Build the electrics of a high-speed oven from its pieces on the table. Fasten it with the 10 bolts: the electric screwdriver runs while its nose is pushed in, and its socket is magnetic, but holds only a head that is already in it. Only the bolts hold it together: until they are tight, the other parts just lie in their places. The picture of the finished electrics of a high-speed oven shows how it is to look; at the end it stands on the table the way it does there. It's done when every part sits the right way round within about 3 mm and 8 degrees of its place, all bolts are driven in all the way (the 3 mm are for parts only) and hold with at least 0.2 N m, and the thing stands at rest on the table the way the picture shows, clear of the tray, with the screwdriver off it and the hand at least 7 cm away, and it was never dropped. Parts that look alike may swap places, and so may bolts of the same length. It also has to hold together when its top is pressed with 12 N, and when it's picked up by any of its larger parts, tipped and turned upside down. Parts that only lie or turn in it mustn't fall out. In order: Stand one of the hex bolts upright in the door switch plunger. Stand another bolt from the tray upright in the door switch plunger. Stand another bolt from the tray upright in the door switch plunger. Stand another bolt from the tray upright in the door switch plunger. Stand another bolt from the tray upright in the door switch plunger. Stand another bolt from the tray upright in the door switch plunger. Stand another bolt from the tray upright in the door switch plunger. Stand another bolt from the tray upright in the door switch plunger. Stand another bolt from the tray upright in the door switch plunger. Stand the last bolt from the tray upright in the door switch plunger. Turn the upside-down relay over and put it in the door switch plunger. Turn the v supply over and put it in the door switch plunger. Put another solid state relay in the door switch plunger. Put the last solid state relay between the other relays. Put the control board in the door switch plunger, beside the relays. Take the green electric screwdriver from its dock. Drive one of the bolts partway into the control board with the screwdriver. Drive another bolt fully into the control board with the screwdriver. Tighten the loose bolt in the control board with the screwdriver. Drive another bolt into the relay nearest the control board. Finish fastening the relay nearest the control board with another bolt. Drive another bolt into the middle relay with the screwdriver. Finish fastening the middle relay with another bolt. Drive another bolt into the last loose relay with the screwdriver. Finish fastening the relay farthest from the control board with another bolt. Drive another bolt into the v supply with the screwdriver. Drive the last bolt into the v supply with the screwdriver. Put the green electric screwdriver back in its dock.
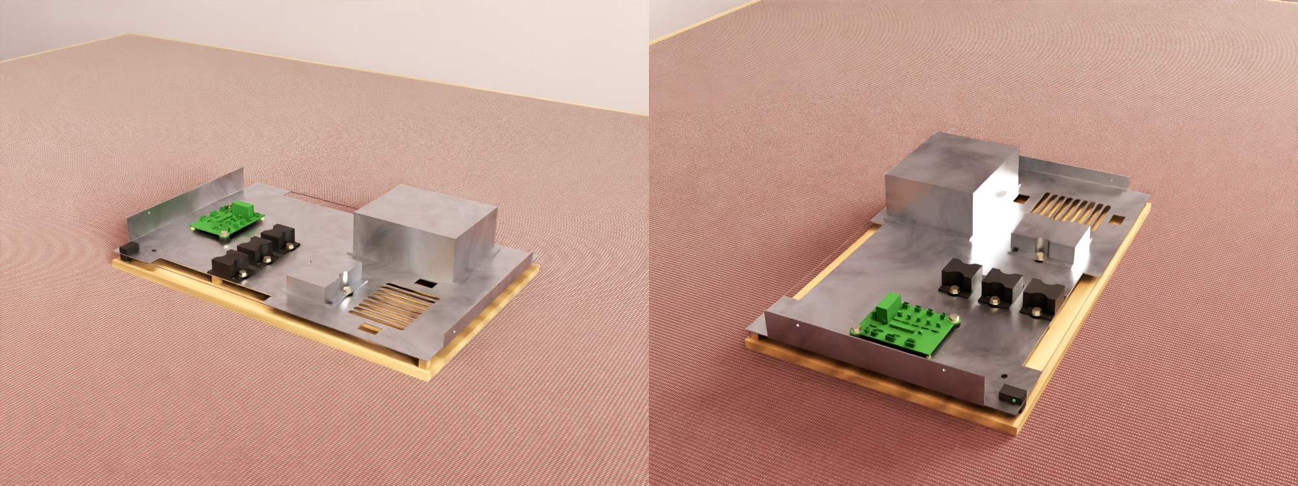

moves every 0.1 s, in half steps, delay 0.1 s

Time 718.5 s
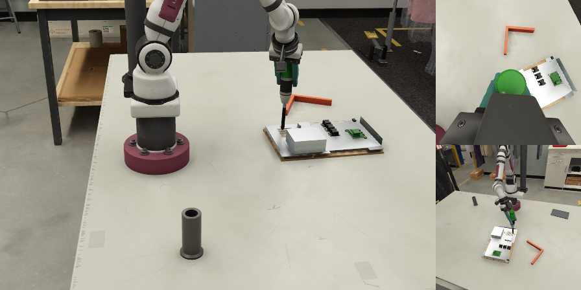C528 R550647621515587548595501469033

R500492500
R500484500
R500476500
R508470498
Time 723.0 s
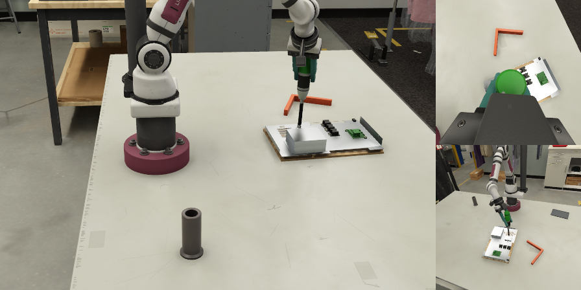C528 R562643618515587548595501469033

R500508500
R500506500
R497504499
R497502499
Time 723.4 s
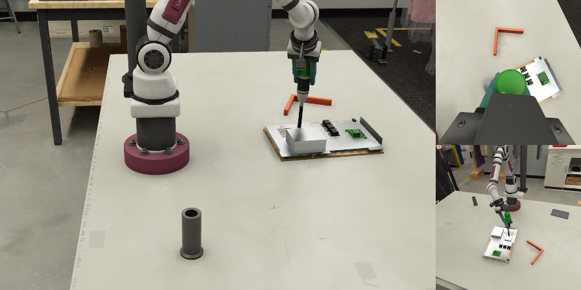C528 R562645618515587548595501469033

R500502500
R500502500
hold
hold
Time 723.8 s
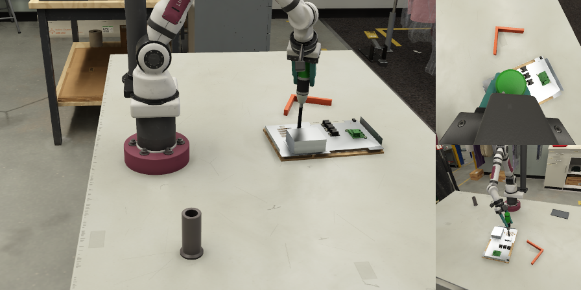C528 R561646618515587548595500469033

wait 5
R500500500
R500502500
R500504500
R500504500
R500504500
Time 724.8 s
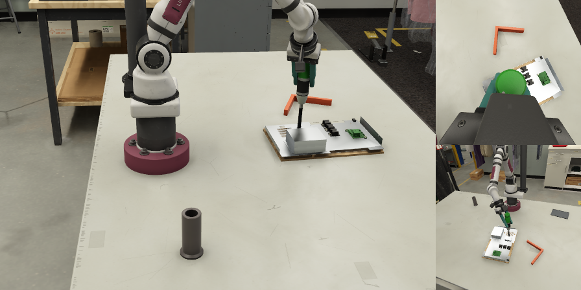C528 R562646619515587548595500469033

R500508500
R500508500
R500508500
hold
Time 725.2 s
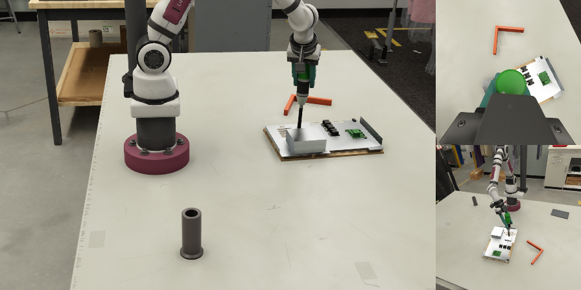C528 R562647618515587548595501469033

hold
R499506498
hold
R500506500
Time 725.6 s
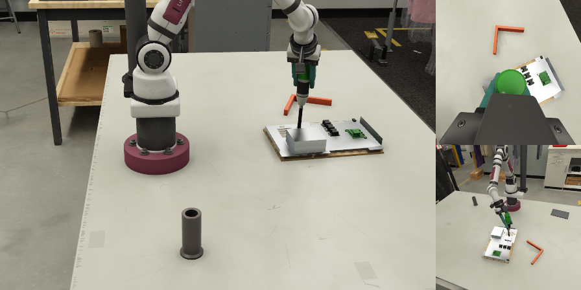C528 R562647618515586548595501469033

hold
hold
hold
hold
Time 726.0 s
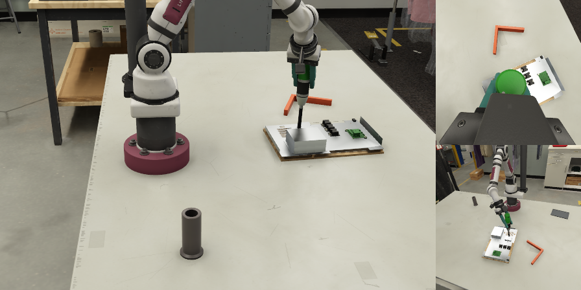C528 R562647618515587548595501469033

R500506500
hold
hold
hold
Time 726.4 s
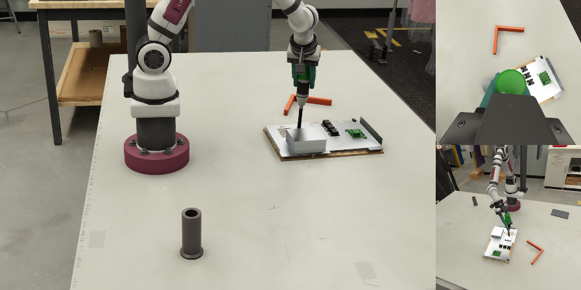C528 R562647618515587548595501469033

hold
hold
R500506500
R502506499
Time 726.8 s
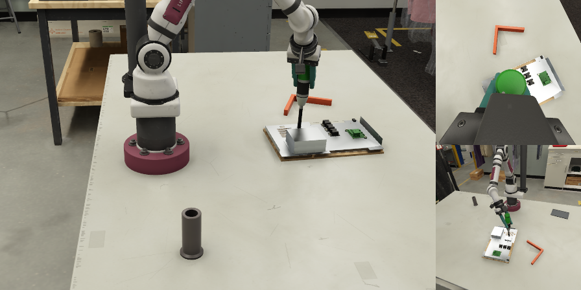C528 R562647618515587548595501469033

hold
R500506500
hold
R500506500
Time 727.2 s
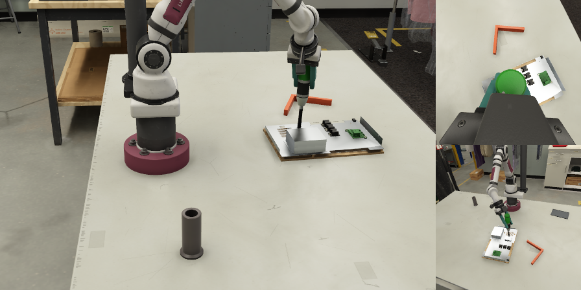C528 R562648618515587548595501469033

hold
hold
hold
hold
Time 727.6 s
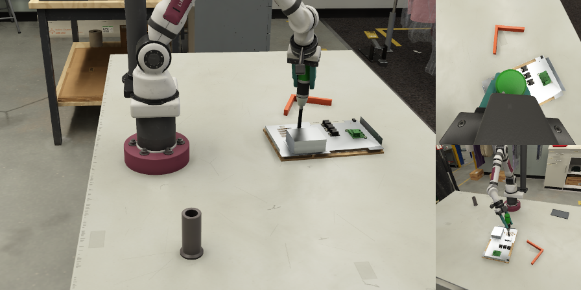C528 R562648618515587548595501469033

hold
hold
hold
R502506499
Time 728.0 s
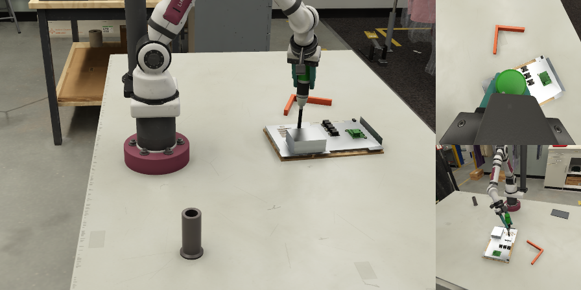C528 R562648618514587548595501470033

hold
hold
hold
hold
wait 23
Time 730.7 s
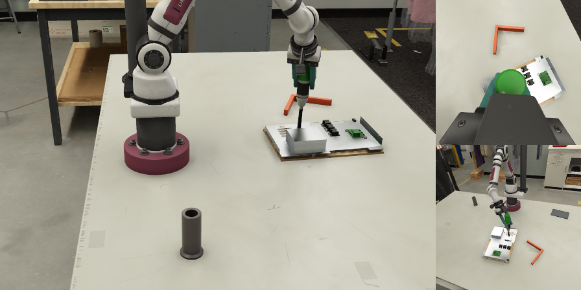C528 R562648618514587548595501469033

hold
hold
hold
hold
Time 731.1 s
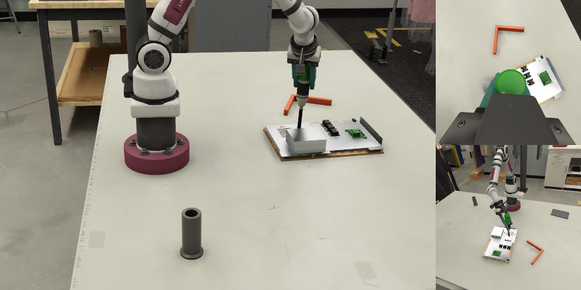C528 R562648618514587548595501469033

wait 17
R500502500
R500500500
R500494500
R500486500
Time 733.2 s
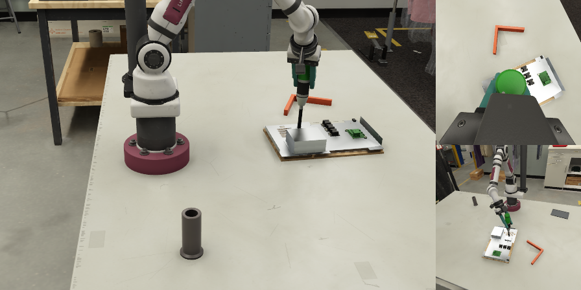C528 R562647618514587548595501470033

R500478500
R500472500
R500476500
R500482500
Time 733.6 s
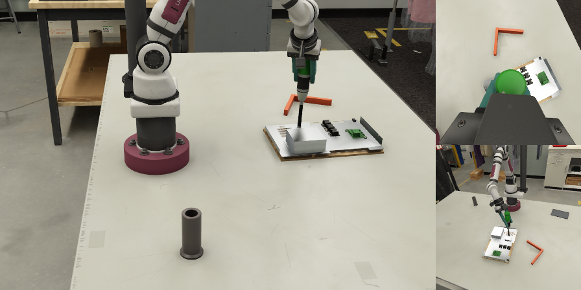C528 R562642618515587548595500469033

R500488500
hold
hold
hold
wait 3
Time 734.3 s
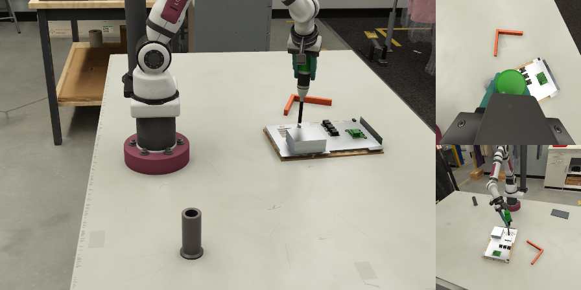C528 R562641618515587548595501469033

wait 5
R499498498
R496498491
R489496479500502500500
R480490456500508500500
R470486435500514500500
